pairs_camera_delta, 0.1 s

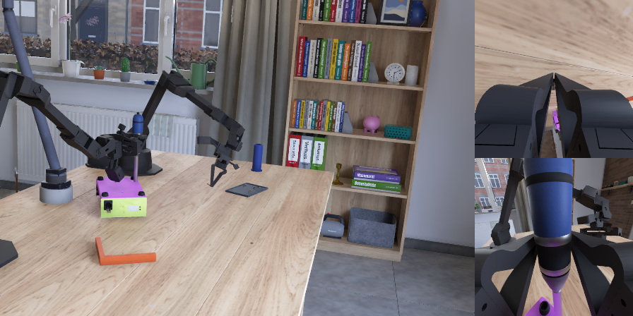R -309 -65 1704, 51 -23 83, 86 17 -49, 34. L -87 86 1823, -43 90 -6, 11 -1 -99, 2. Camera 1298, 7 -97 -22

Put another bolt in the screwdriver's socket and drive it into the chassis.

R: position x=+0 y=+0 z=+0 rotation rx=+0.1 ry=+0.0 rz=-0.1 grip=-4 | L: position x=-37 y=-6 z=-29 rotation rx=-3.6 ry=-6.3 rz=+7.8 grip=-2
